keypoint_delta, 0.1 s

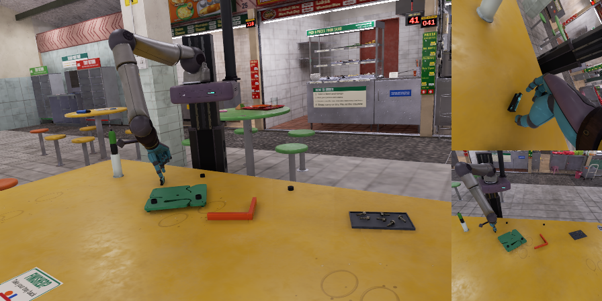R -286 372 1357, 22 97 1, -3 0 100, 41, tips 15 8 125, 16 85 126, 7 43 74, -10 40 66, -22 39 59. Base. Camera 421, -2 22 98, 100 8 0

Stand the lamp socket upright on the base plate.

R471515501550482499551483499t500500500i500500500m500500499r500500500l500500500
